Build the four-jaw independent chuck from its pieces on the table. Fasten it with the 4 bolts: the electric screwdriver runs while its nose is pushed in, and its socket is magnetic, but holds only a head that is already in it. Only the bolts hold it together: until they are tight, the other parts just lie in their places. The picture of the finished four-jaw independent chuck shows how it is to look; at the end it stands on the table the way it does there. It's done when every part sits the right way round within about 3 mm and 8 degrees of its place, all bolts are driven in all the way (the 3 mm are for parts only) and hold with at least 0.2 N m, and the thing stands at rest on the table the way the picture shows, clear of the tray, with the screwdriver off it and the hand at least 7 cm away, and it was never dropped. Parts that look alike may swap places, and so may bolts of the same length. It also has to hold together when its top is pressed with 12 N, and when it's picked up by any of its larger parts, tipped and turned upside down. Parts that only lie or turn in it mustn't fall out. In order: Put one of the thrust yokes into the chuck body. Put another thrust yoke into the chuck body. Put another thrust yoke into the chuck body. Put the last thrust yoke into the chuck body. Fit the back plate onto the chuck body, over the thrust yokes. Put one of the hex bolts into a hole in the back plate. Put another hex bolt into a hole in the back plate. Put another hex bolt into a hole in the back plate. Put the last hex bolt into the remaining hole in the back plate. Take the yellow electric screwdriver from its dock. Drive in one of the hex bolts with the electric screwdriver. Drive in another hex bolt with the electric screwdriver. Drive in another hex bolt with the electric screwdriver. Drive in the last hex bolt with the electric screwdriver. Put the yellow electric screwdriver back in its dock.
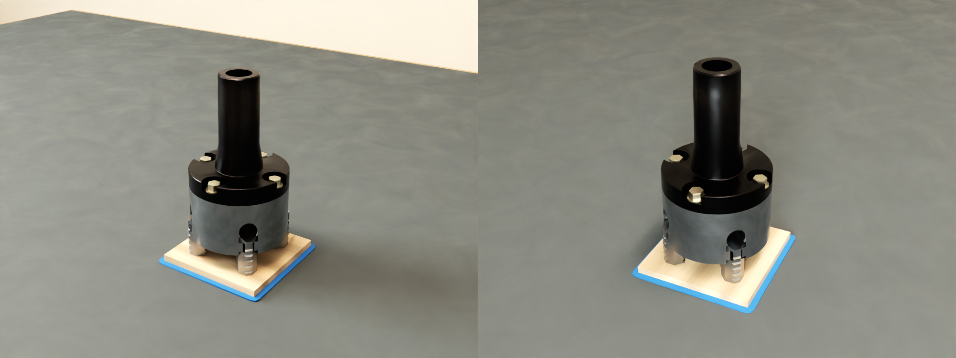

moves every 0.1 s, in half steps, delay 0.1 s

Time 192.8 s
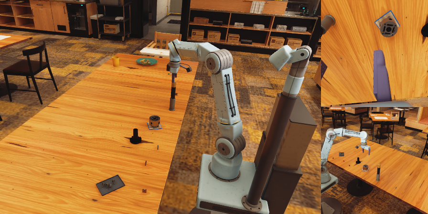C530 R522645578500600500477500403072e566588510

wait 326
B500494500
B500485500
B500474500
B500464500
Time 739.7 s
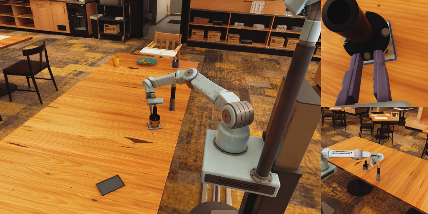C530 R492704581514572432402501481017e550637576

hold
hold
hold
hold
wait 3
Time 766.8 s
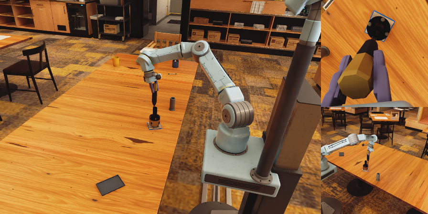C530 R493663577526594478434500425030e556595567

R500512500
hold
hold
R502512501
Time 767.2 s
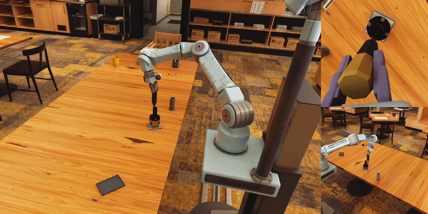C530 R493664577526594478434501425030e555595567

hold
hold
hold
R502512501
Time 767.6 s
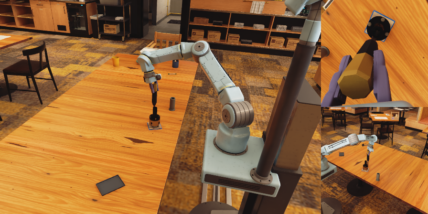C530 R493664577526594478434501425030e556595567

hold
hold
R500512500
hold
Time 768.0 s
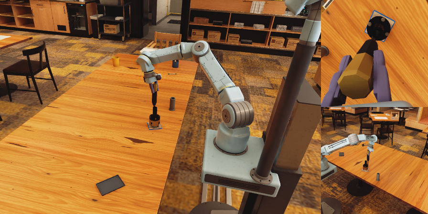C530 R493664577526594478434501424030e556595567

hold
R502512501
hold
hold
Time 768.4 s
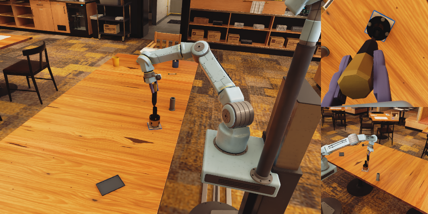C530 R493664577526594478434501425030e555595567

Re379386353
hold
hold
hold
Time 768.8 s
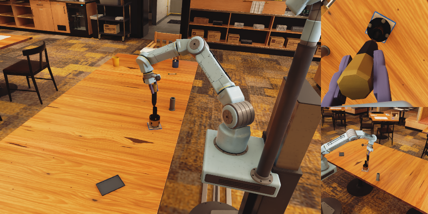C530 R493664575530593480436504423030e549588559

hold
hold
hold
hold
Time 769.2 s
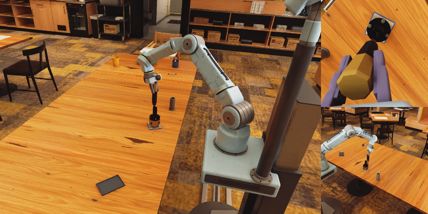C530 R494664577527593477434501425030e540581548

hold
hold
hold
hold
hold
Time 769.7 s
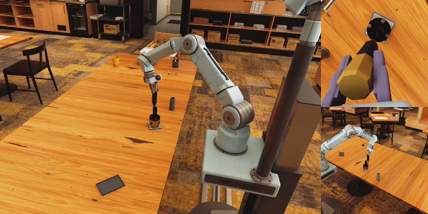C530 R494664577527593477434501425030e540581548

hold
hold
hold
hold
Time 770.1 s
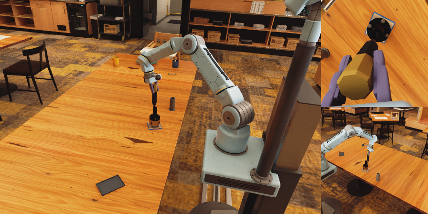C530 R494664577527593477434501425030e540581548

hold
hold
hold
hold
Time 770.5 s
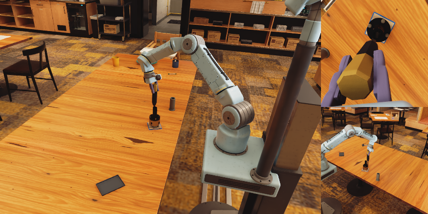C530 R494664577527593477434501425030e540581548

hold
hold
hold
hold
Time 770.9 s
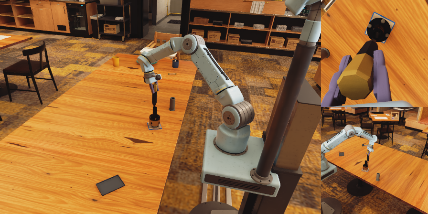C530 R494664577527593477434501425030e540581548

hold
hold
hold
hold
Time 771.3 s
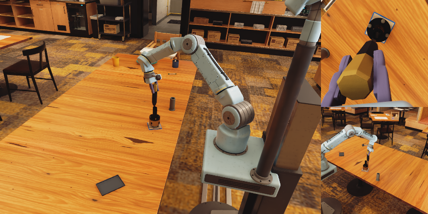C530 R494664577527593477434501425030e540581548

hold
hold
hold
hold
hold
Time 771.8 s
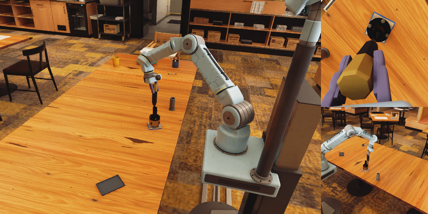C530 R494664577527593477434501425030e540581548

hold
hold
hold
hold
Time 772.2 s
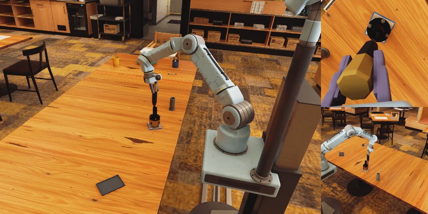C530 R494664577527593477434501425030e540581548

hold
hold
hold
hold
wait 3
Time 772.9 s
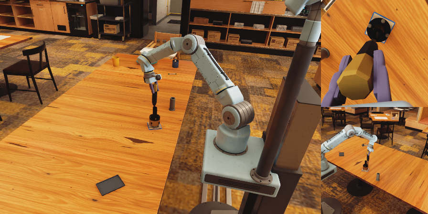C530 R494664577527593477434501425030e540581548

hold
hold
hold
hold
